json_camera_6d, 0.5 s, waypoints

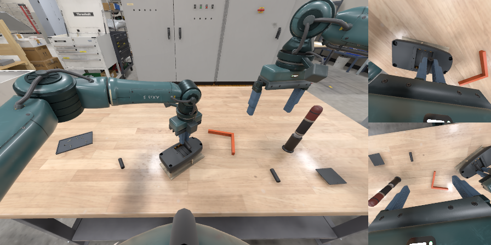R 251 -40 396, 0 78 63, -99 8 -10, 108. L 0 66 535, -6 73 68, 79 -38 48, 14. Base. Head 0 39. Camera 1263, 0 -78 -63
{"right": {"position": [0.251, -0.040, 0.396], "rotation": [0.126, 0.623, -0.772, -0.992, 0.081, -0.096], "gripper": 0.108}, "left": {"position": [0.000, 0.066, 0.535], "rotation": [-0.609, -0.565, 0.557, 0.791, -0.381, 0.479], "gripper": 0.014}, "base": [0.000, 0.000, 0.000], "head": [0.000, 0.679]}

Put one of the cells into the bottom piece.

{"right": {"position": [0.251, -0.040, 0.396], "rotation": [0.126, 0.623, -0.772, -0.992, 0.081, -0.096], "gripper": 0.108}, "left": {"position": [-0.001, 0.086, 0.552], "rotation": [-0.608, -0.565, 0.558, 0.792, -0.381, 0.478], "gripper": 0.000}, "base": [0.000, 0.000, 0.000], "head": [-0.001, 0.679]}
